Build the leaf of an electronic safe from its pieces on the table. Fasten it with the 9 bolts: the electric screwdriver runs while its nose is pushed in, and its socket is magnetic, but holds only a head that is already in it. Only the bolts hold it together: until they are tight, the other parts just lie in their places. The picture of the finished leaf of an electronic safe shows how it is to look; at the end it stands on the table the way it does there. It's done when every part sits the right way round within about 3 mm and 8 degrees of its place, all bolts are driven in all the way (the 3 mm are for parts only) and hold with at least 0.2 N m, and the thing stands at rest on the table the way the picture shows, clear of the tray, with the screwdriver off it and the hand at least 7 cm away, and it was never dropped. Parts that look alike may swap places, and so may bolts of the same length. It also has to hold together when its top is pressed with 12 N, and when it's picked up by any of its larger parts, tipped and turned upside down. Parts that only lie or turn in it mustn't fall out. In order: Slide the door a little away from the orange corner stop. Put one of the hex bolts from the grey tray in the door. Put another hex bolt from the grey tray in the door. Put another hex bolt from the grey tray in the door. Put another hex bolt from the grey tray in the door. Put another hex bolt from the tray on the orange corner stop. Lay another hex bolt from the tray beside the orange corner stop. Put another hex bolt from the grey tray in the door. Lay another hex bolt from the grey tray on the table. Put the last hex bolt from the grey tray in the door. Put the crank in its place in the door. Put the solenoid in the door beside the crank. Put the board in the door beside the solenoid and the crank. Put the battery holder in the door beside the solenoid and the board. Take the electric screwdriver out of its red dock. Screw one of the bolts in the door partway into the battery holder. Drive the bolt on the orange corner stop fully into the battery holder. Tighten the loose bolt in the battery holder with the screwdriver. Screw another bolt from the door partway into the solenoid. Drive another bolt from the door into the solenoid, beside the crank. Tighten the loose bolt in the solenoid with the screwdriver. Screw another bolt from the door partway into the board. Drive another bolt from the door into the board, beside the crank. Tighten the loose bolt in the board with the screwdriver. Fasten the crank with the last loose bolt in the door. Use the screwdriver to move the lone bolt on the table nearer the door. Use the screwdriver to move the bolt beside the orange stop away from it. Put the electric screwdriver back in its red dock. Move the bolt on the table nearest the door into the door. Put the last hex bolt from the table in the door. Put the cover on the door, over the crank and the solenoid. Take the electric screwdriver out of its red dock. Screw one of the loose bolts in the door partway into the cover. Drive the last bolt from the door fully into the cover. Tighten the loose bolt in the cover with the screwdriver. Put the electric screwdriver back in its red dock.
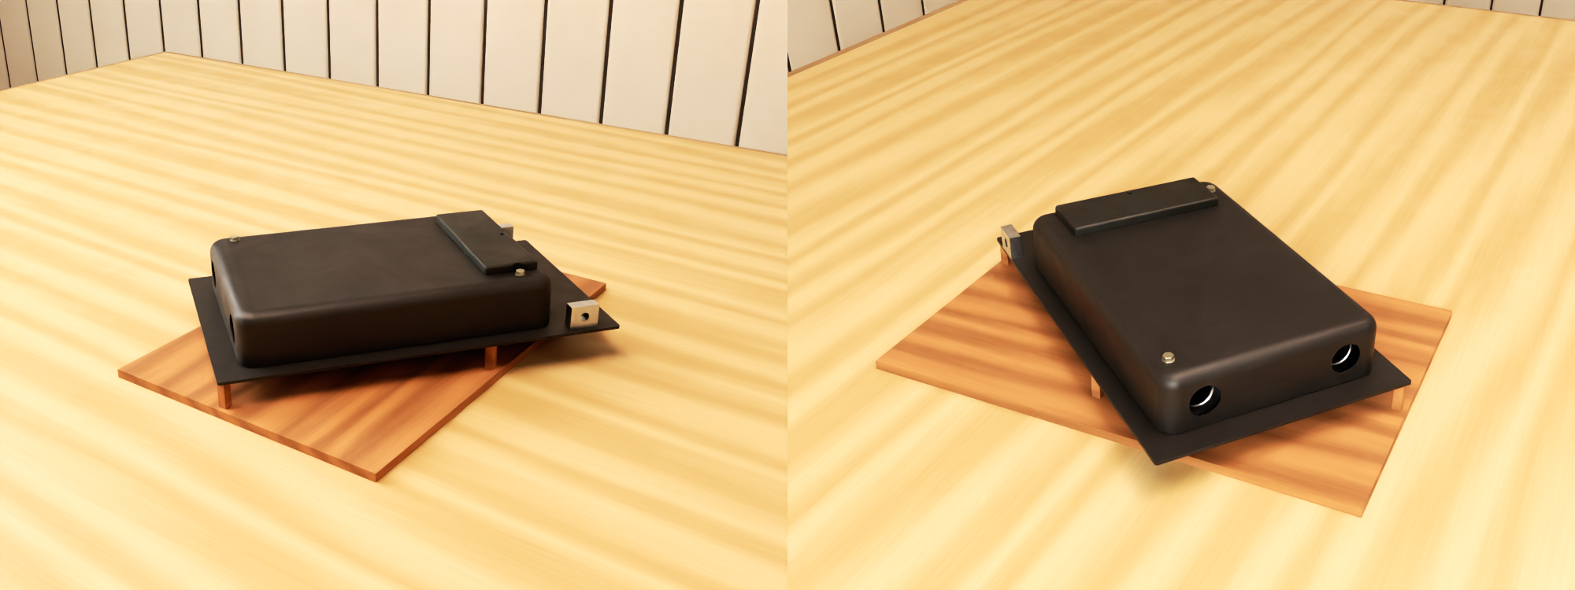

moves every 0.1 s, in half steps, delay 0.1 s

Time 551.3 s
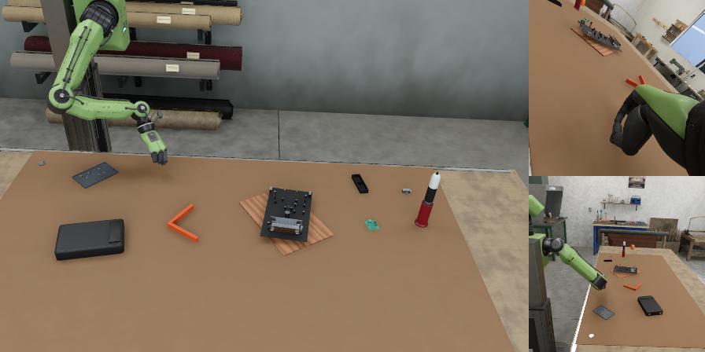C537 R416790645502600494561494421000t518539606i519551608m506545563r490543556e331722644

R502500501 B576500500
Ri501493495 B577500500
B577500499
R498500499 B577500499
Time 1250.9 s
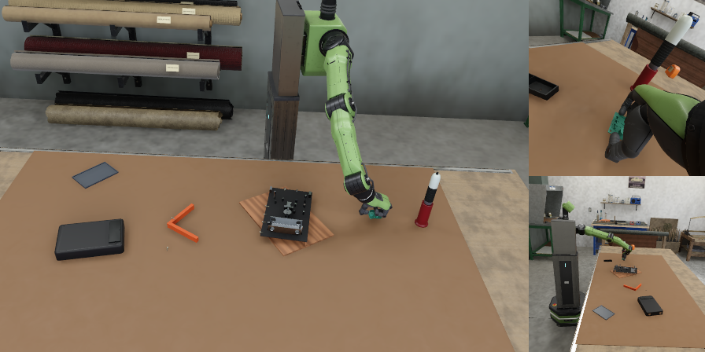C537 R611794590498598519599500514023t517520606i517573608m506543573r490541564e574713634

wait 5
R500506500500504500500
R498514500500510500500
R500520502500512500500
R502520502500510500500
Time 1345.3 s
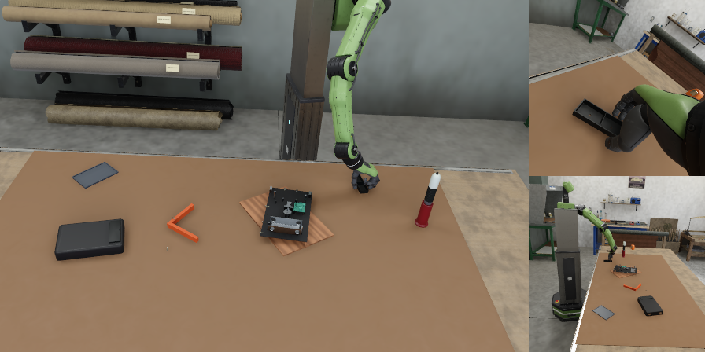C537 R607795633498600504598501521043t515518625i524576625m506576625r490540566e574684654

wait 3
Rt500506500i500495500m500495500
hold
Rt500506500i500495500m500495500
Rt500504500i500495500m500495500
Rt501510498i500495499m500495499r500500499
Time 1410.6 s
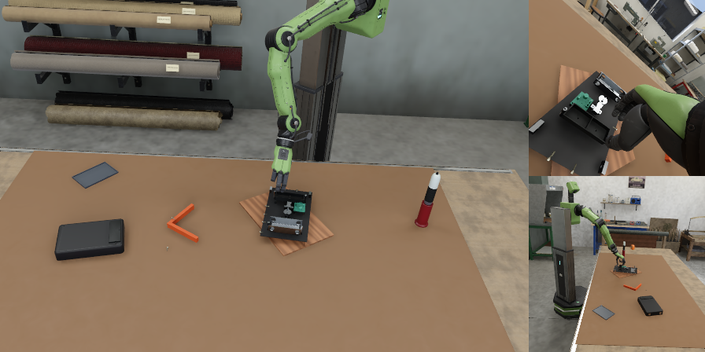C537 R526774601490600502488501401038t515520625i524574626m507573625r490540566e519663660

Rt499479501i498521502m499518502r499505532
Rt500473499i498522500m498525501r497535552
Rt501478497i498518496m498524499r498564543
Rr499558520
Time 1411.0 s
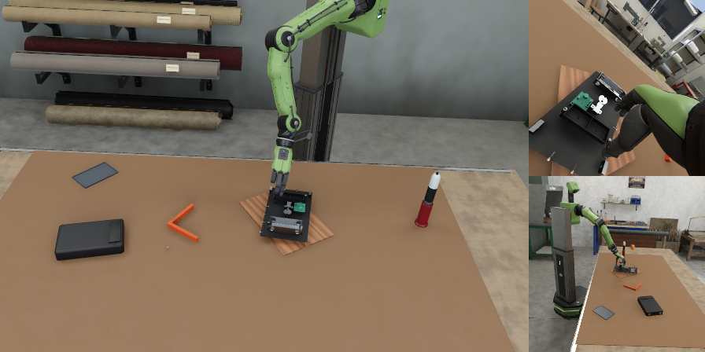C537 R526774601490600502488501401079t514500626i522596627m506591627r489547602e519663660

Rr500526502
Rm500502499r500511498
hold
E501500
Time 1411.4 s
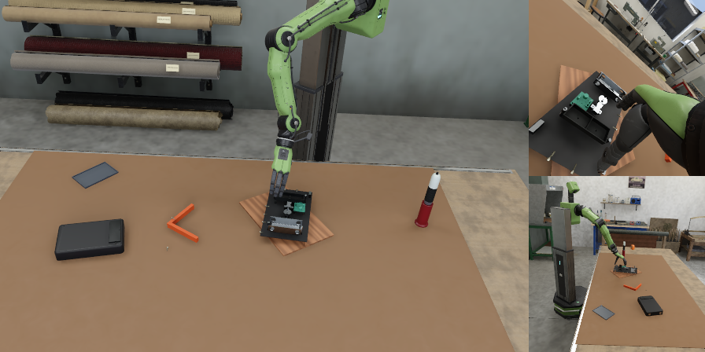C537 R526774601490599502488501401096t515488623i521601626m504606626r488602622e519663660

E513496
E540488
E575478
E607469
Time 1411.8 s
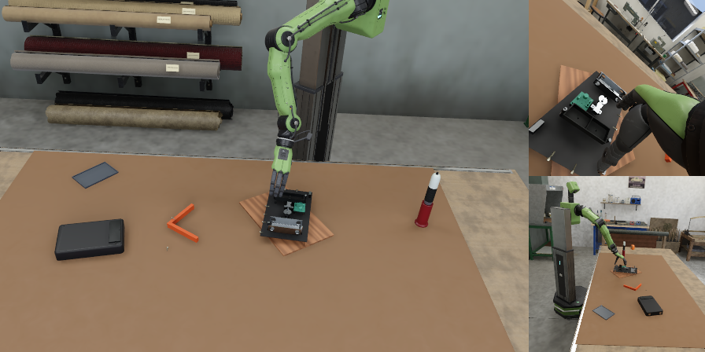C537 R526774601490600502488501401096t515488623i521601626m504606625r488607621e519663660

E626463
E629462
E616466
E587475
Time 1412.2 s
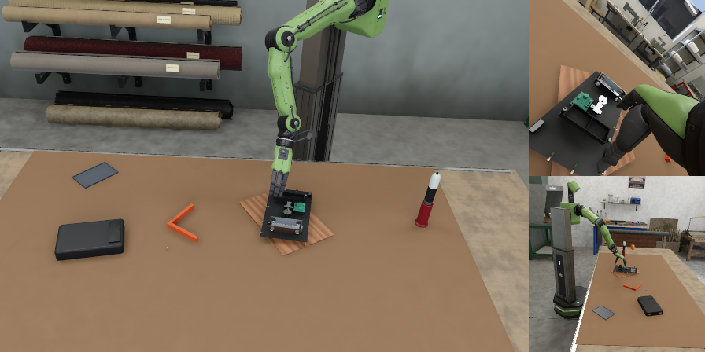C537 R526774601490600502488501401096t515488623i521601626m504606625r488607621e519663660

hold
hold
hold
hold
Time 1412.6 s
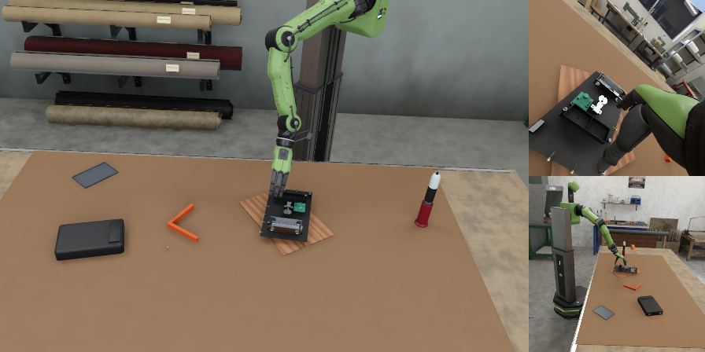C537 R526774601490600502488501401096t515488623i521601626m504606625r488607621e519663660

hold
hold
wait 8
R501488498495504509500
R503472497487510521500
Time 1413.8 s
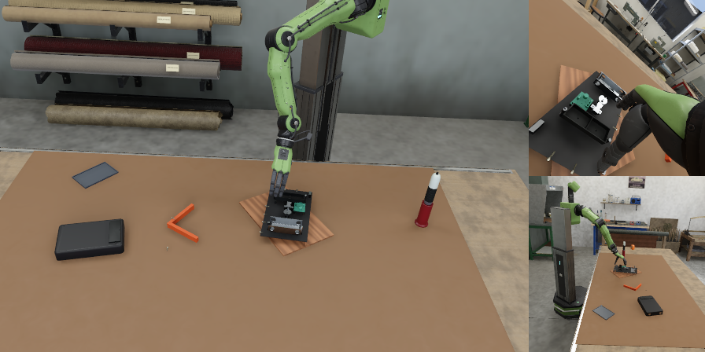C537 R526774601490599502488501401096t515488623i521601626m504606625r488607621e519663660

R506460500483510528500
R509454505482508530500
R519470512492496527500
R533496521506482521500
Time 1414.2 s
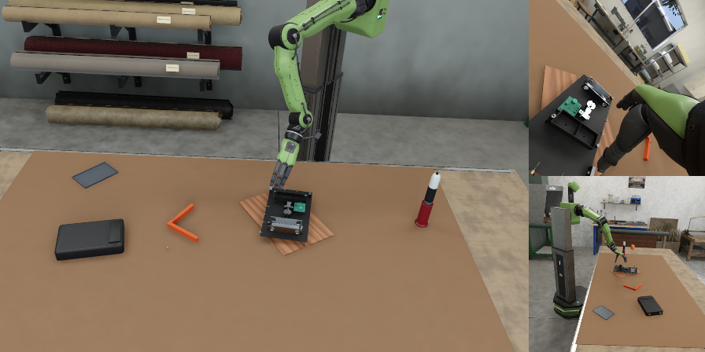C537 R527766601469595491485486402096t515488623i521601626m504606625r488607621e522658654

R541516523515472513500
R546524521519468508500
R548526515517466505500
R550526515518464503500
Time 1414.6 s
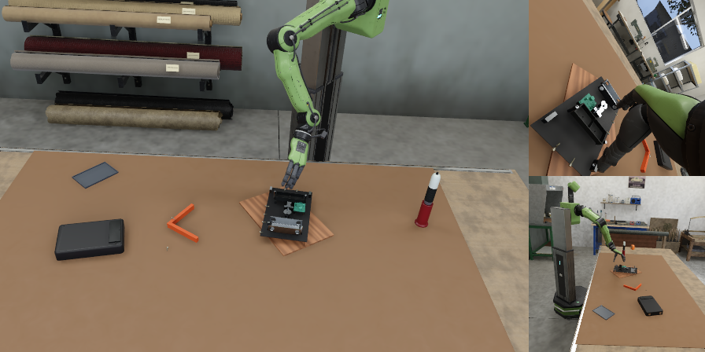C537 R535769605463593495504496400096t515488623i521601626m504606625r488607621e521662657

R553522512514464502500
R555518511511464504500
R558514508510462503500
R563512507508462502500
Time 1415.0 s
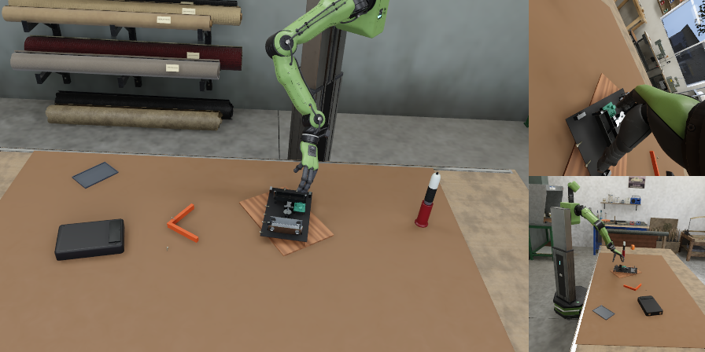C537 R546774608462592494529506405096t515488623i521601626m504606625r488607621e519668662

R567512506504462501500
R568510504502462501500
R566508502499462502500
R568506502497462501500
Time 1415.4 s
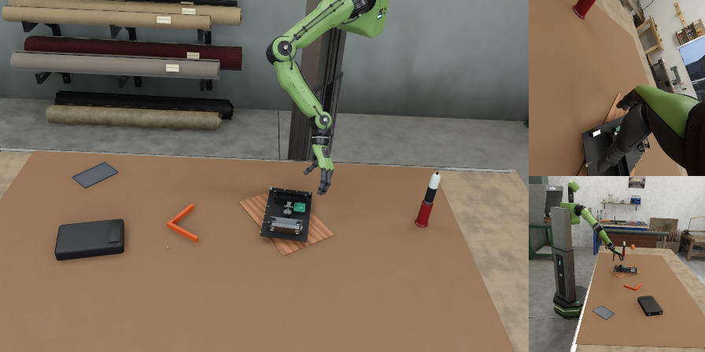C537 R559776609463592486554509416096t515488623i521601626m504606625r488607621e520675665

R569502501496462501500
R566500497494462500500
R567498494491462501500
R569496494489464501500
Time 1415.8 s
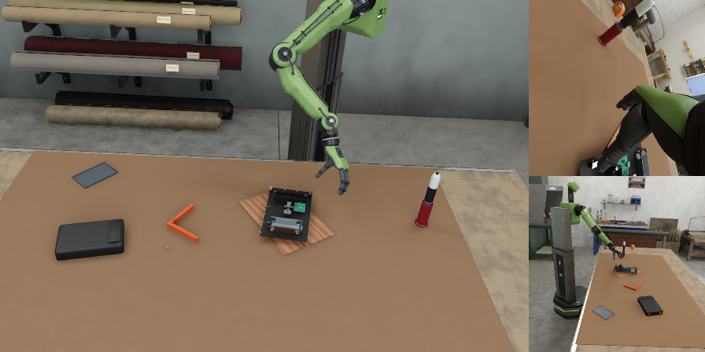C537 R573776609468591474575507434096t515488623i521601626m504606625r488607621e522682669

R571492495487464500500
R569490494485464500500
R569488494484464499500
R571484493482466498500
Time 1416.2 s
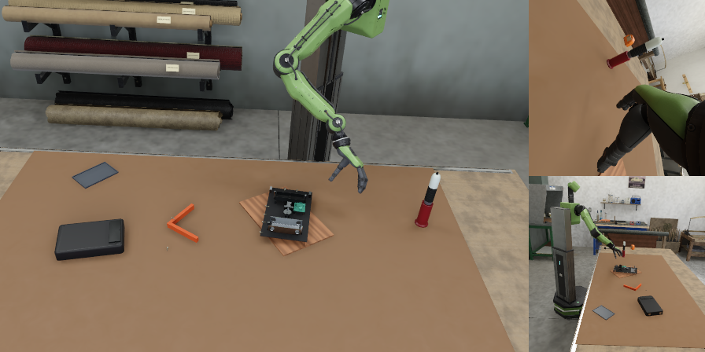C537 R589774607478587456591502458096t515488623i521601626m504606625r488607621e526691672

R571482493479468500500
R571482495479468500500
R570480497477470499500
R571474495475470501500
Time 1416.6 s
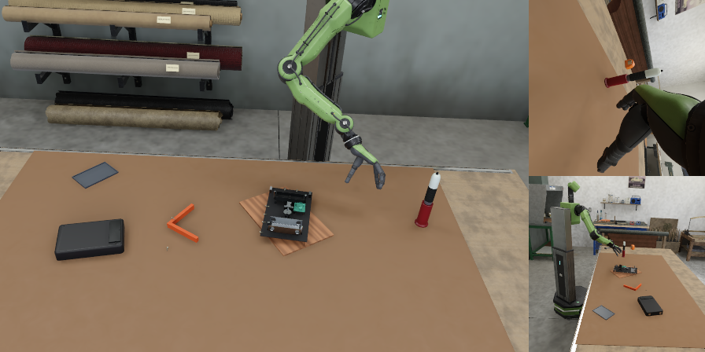C537 R603771605488580441597498477096t515488623i521601626m504606625r488607621e530697674

R571468493473472500500
R571464495473474500500
R569462494471474499500
R569462492469476499500
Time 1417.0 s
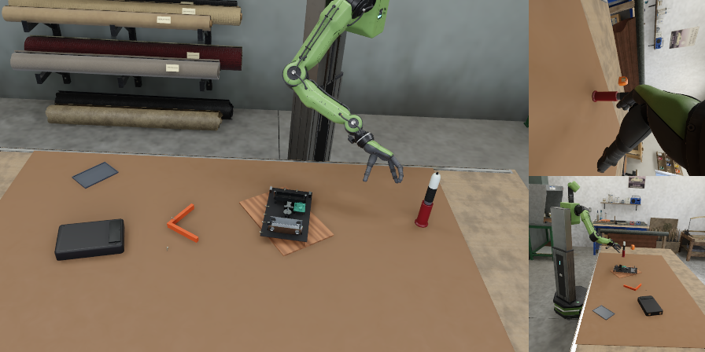C537 R618764604501567426600495497096t515488623i521601626m504606625r488607621e535703675

R568460490469478499500
R565458493469480499500
R564452495467480498500
R562446496467480498500
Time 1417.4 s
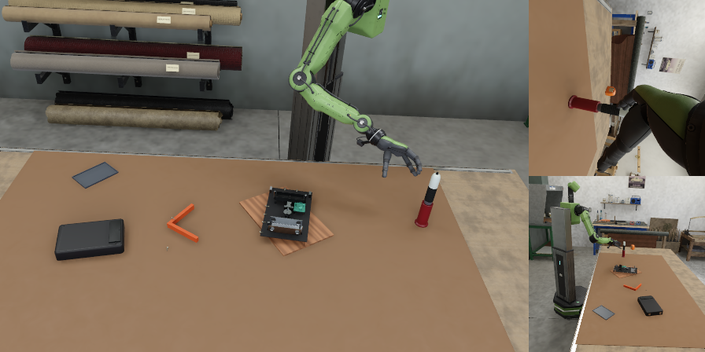C537 R632755601514549414599496514096t516488623i521601626m504606625r488607621e542708677

R561446498465482498500
R561448498465484498500
R559454498463488497500
R556462496463490499500
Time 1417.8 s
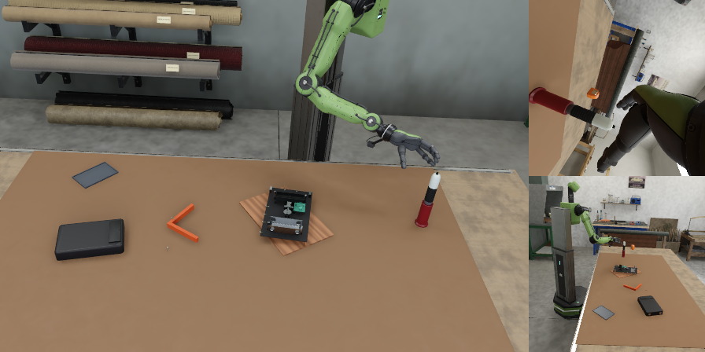C537 R647742600527523406596500527096t515488623i521601626m504606625r488607621e552714678

R545500497469494499500
R534548498478498497500
R520576502487500496500
R508578509494502498500
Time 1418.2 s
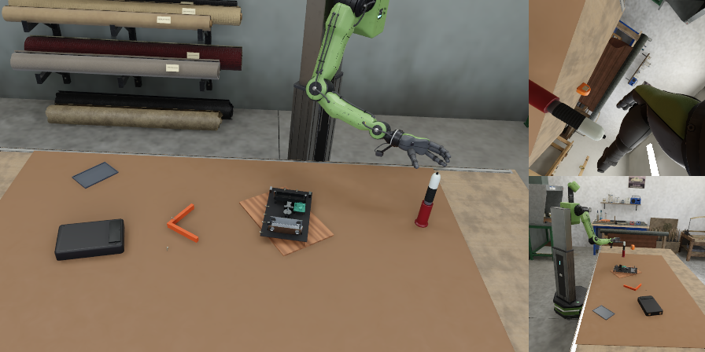C537 R654748600529506404596504529096t515488623i521601626m504606625r488607621e564720683

R500554508
hold
R497502501
hold
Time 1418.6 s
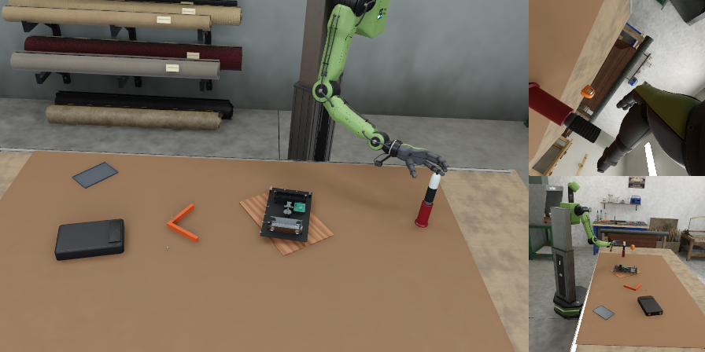C537 R654754600528505404596504528096t515488623i521601626m504606625r488607621e567721685

hold
hold
R500506500
R500518500e500518500
R500526500e498528499
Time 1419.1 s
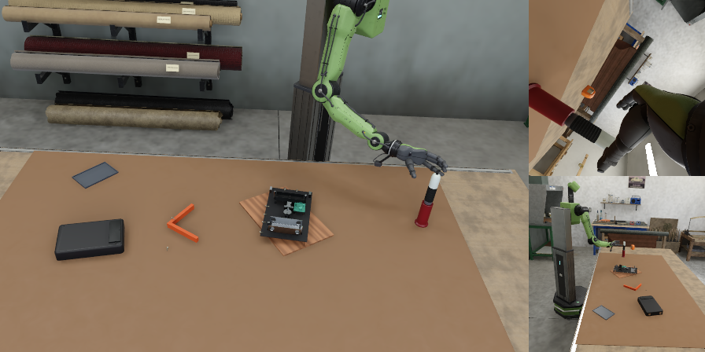C537 R654756601528506404596504528096t515488623i521601626m504606625r488607621e567722685

R500522500
hold
hold
hold
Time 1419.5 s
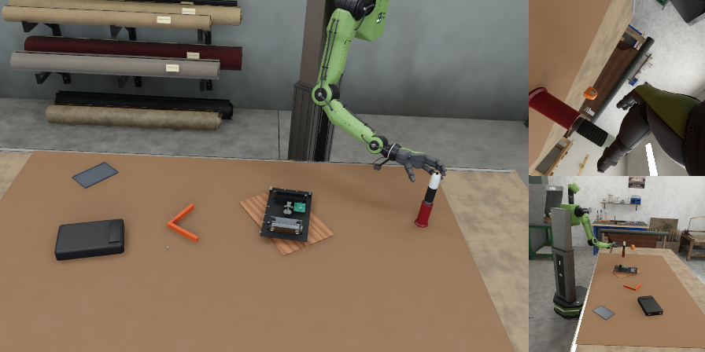C537 R654759601528506404596504528096t515488623i521601626m504606625r488607621e567725685

hold
hold
hold
hold
R502496501
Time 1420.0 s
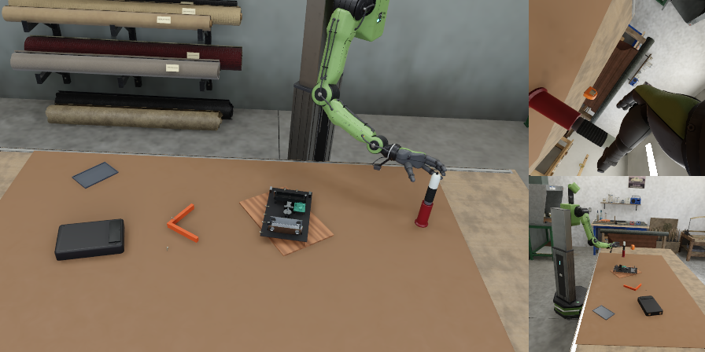C537 R654759601528506404596504528096t515488623i521601626m504606625r488607621e567725685

R502494501
R500496500
hold
hold
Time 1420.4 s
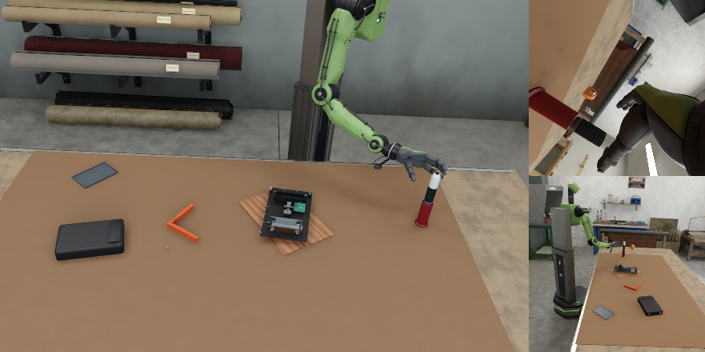C537 R654758601528506404596504528096t515488623i521601626m504606625r488607621e567725685

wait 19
R501500498
R502500482501502498500
R502500459501504498500
R506500441500508500500
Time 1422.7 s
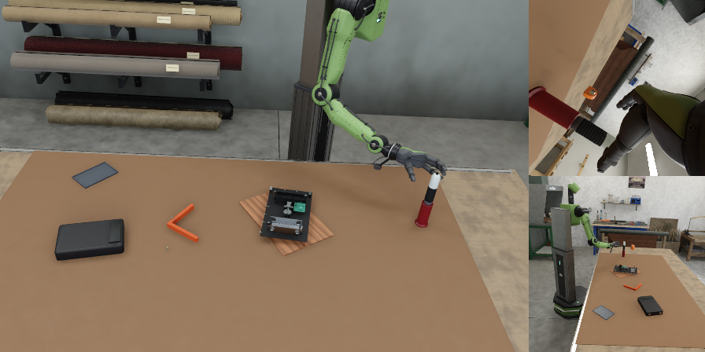C537 R654758598527506404596503528096t515488623i521601626m504606625r488607621e569724682

R508500433500510500500
R509500432500510500500
R509502432500510500500
R507502437500510500500
